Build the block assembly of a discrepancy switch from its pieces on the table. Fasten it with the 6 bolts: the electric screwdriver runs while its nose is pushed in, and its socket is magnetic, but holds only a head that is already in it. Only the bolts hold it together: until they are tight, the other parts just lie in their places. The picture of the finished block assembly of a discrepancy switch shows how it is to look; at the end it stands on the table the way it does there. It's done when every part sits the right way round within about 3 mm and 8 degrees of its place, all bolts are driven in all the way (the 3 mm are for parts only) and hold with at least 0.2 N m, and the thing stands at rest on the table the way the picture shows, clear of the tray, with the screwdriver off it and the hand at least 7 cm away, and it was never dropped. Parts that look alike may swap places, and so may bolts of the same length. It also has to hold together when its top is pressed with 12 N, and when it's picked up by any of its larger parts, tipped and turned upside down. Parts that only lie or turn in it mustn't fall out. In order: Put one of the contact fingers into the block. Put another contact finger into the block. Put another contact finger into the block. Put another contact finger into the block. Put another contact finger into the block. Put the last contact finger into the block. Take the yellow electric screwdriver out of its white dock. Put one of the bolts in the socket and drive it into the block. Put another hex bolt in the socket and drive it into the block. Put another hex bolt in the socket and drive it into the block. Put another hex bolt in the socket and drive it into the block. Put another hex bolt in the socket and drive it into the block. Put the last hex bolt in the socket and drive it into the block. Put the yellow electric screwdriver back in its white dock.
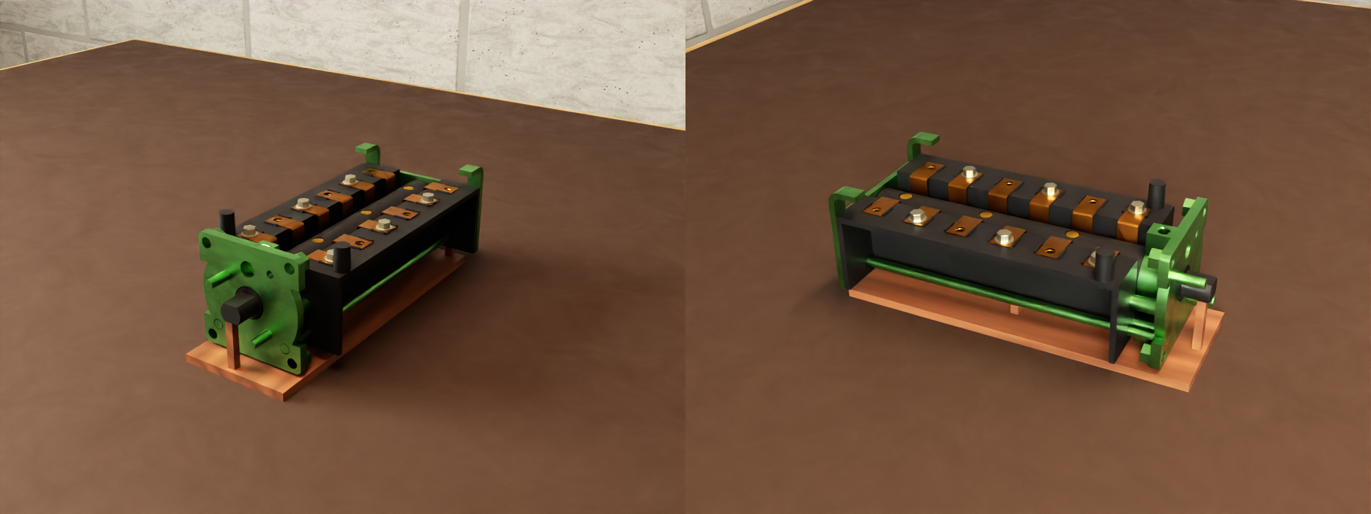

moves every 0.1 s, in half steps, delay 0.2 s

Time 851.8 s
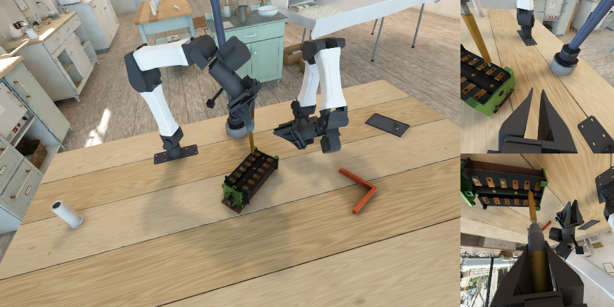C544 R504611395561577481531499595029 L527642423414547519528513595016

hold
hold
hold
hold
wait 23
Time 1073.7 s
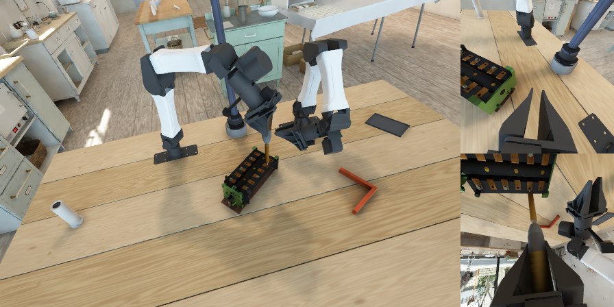C544 R517612384559577477537499593029 L528642422414546519529514595016

hold
hold
hold
hold
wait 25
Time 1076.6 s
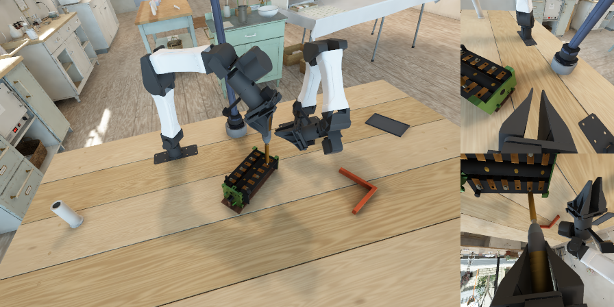C544 R517613384559577477537499593029 L528642422413546519529514595016

R513474494495500489500
R515480494496500491500
R517482495
R517484493
R517482493496500491500
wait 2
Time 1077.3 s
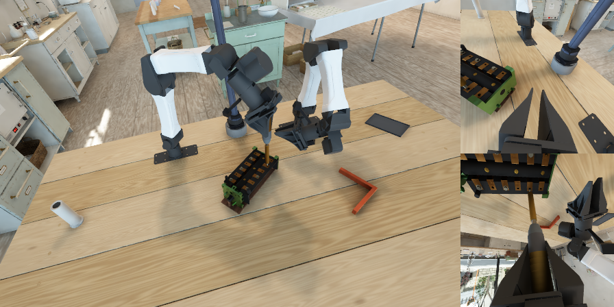C544 R517613384559578478536499593029 L528642422413546519529514595016

hold
hold
hold
hold
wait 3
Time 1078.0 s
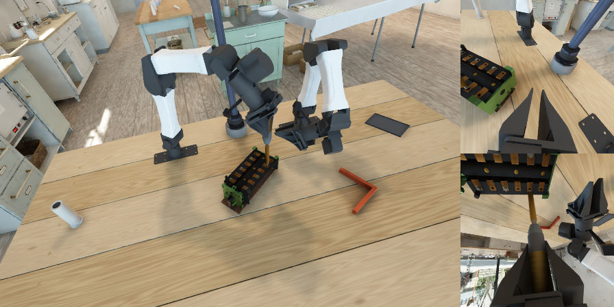C544 R517614384559578478536499593029 L528642422414546519529514595016

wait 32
R515480494496500491500
R515484494
R517486493497500493500
R517488493
R515490494497500493500
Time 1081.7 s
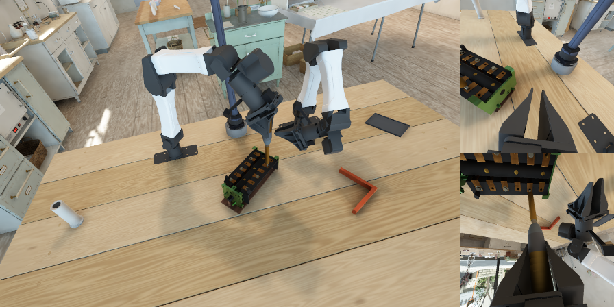C544 R517614384558578478537499593029 L528642422414546519529514595016

R512488493497500493500
R512494497498500494500
R508498494498500496500
R507498495499500498500
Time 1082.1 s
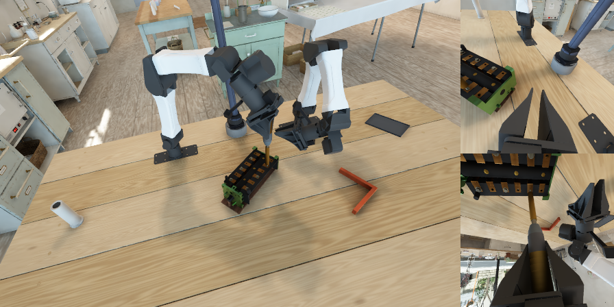C544 R518615384557579478536499593029 L528642422413546519529514595016

R508498499
R507500495499500498500
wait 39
R506498498
R504496498498500496500
R502496499
R498500501499500498500
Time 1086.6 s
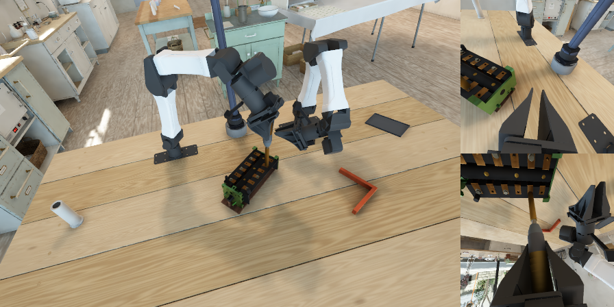C544 R518616384557580479536499593029 L528642422414546519529514595016

R494506501499500503500
R492516506501500506500
R485524505504500509500
R483530505506500513500
R482536510506500515500
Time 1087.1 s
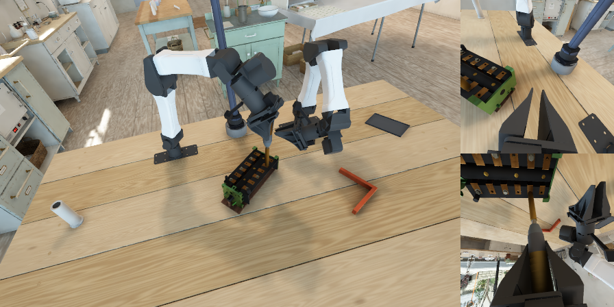C544 R518617384557580479536499593029 L528642422413546519529514595016

R481544511507500517500
R478552510508500518500
R474558511510500522500
R470562511510502524500
R466566513511502526500
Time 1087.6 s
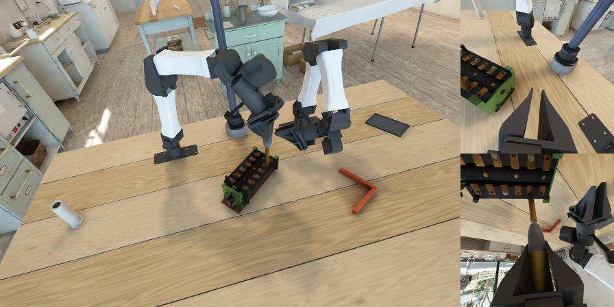C544 R518618384556580479536499593029 L528642422414546519529514595016

R466572517512500528500
R464574518515500529500
R461576517514500531500
R457580521514500533500
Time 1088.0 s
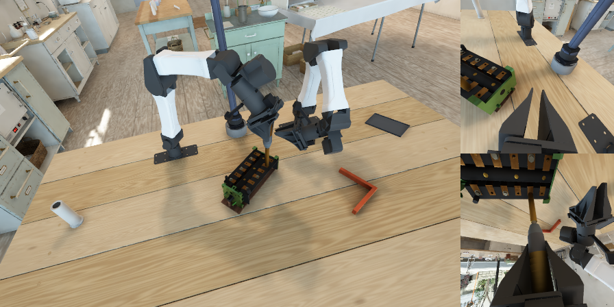C544 R517618384556580478537499593029 L528642422414546519529514595016

R450586520516502537500
R449588522517500539500
R445590524518500540500
R444590527518500542500
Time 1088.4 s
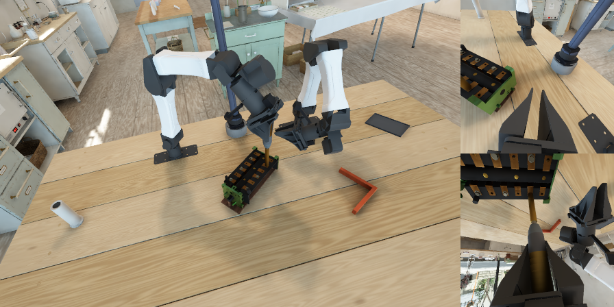C544 R517619384556580478537500593029 L528642422413546519529514595016

hold
R442590523
hold
R444592527
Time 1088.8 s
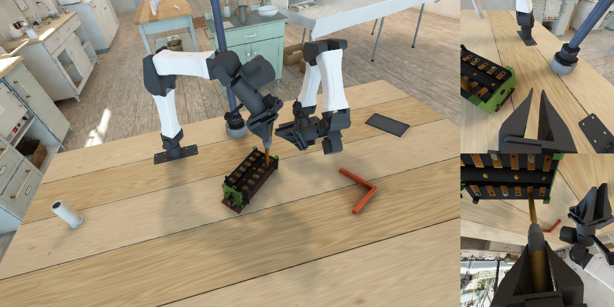C544 R517619384556580478537500593029 L528642422414546519529514595016

hold
R442590523
hold
hold
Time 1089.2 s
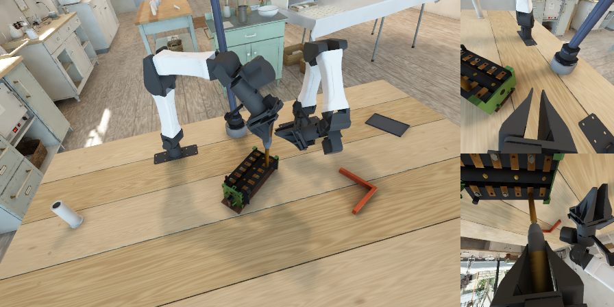C544 R517619384556580478537500593029 L528642422414546519529514595016

hold
hold
hold
hold
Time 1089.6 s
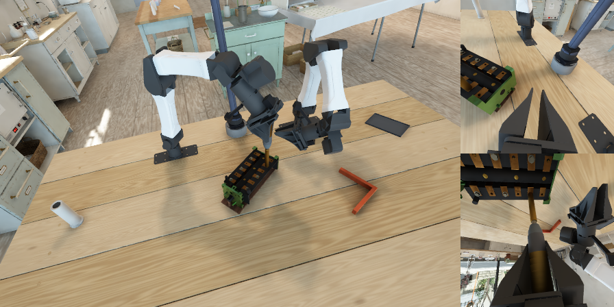C544 R517619384556580479535500594029 L528642422414546519529514595016

hold
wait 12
R452574519516504537500
R468548512513504525500
R478528505509502516500
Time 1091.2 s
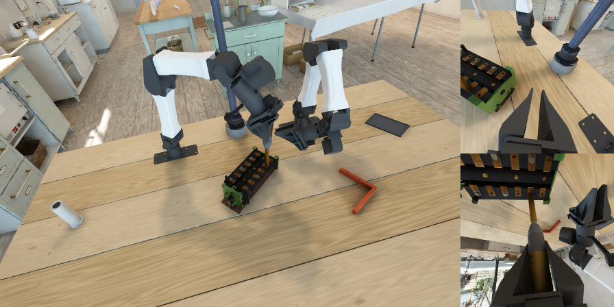C544 R517619384557580478536500593029 L528642422414546519529514595016

R489512505504502509500
R496498502501502502500
R502484495498502496500
R508474494496500491500
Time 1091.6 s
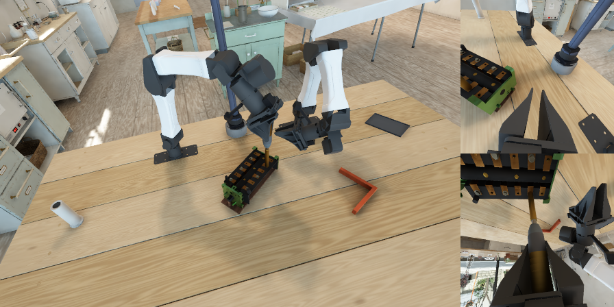C544 R517618384557579478536499593029 L528642422414546519529514595016

R513464494494500487500
R517452493493500483500
R522440490490500478500
R528428490488500472500
R532418488486500469500
R532414484
hold
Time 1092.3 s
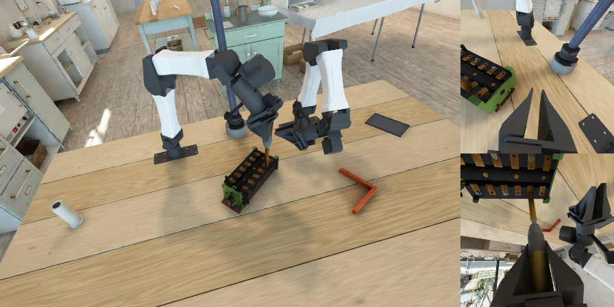C544 R518617384558579478536499593029 L528642422414546519529514595016

R530430489487500475500
R517456495494500485500
R507468495498500494500
R502474499500500500500
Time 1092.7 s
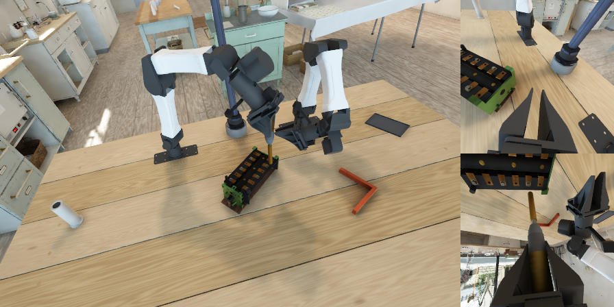C544 R519612383561575476536500593029 L528642422414546519529514595016

R504480500500500500500
hold
R508482494
hold
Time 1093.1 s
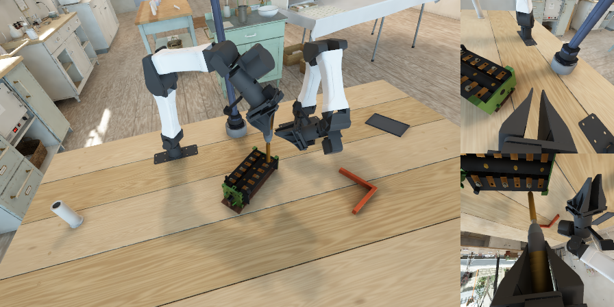C544 R518612384558579478536499593029 L528642422414546519529514595016

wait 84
R509476492496502491500 L501500497
R505472487495504489500 L505502496495500498500
R494462472494508487500 L513504494486504493500
R480448450492514486500 L524508490477506486500
R459432426490522482500 L538514481465510480500
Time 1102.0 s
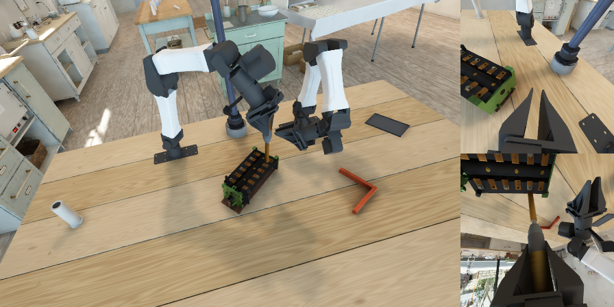C544 R517612383557579477538499593029 L529642422414548519530516594016

R443420414488528481500 L549518477456514473500
R430418409486532482500 L562520473453516466500
R420420406487534484500 L573518473450516461500
R413426405487534484500 L580514469452516460500
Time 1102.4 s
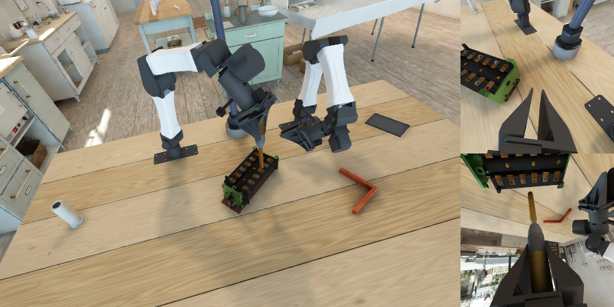C544 R509606372556577469549500587029 L535645419421560514538529588016

R406428405487536486500 L583512470456516458500
R404430409485536487500 L581508471461514460500
R400430415486536489500 L575506476466512462500
R396432421484536489500 L557502482477508473500
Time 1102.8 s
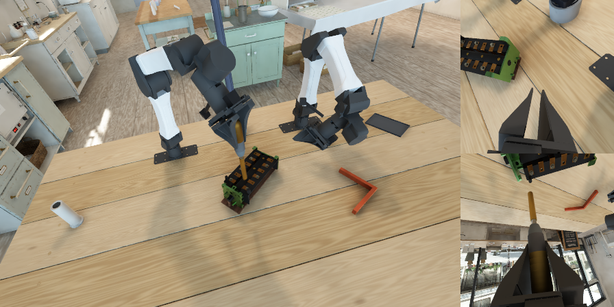C544 R491598355549574454568501573029 L550647414441580500556541572016

R391434425484536489500 L536500488486504482500
R390442432485536491500 L519498494492502491500
R388448438485536491500
R384450444486538493500
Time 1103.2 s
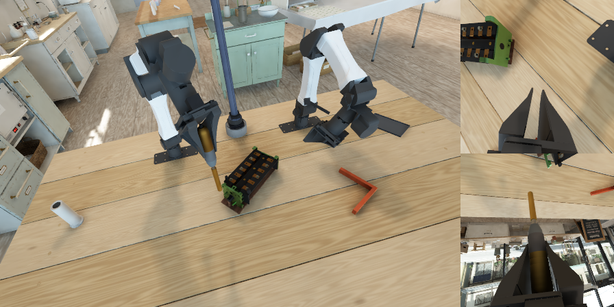C544 R472592343538572442582502557029 L557648412451587494563541566016

R378454446487538495500
R374454450487538495500
R370458452488538497500 L505498496
R369466459488538498500
